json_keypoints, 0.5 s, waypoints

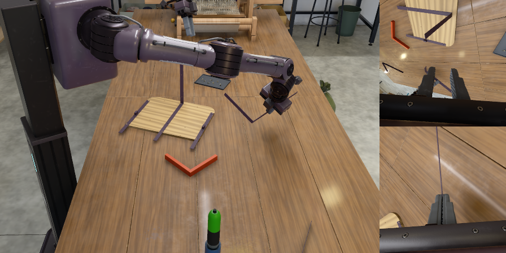R 672 -225 848, 25 47 -85, 22 -88 -42, 0. L 544 154 1052, -8 -54 -84, 77 50 -40, 25. Base. Camera -245 -1170 1655, 42 71 -57, 86 -51 0
{"right": {"points": [641.5, -281.1, 949.3, 669.5, -215.6, 852.2, 674.0, -233.5, 843.6]}, "left": {"points": [553.6, 219.3, 1151.8, 561.5, 165.4, 1042.4, 526.7, 142.6, 1060.6]}, "base": [0.0, 0.0, 0.000]}

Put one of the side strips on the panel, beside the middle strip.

{"right": {"points": [588.6, -245.1, 943.1, 618.9, -138.9, 895.2, 620.6, -149.0, 878.0]}, "left": {"points": [519.1, 62.1, 1208.8, 533.4, 30.7, 1091.6, 489.4, 21.0, 1097.6]}}
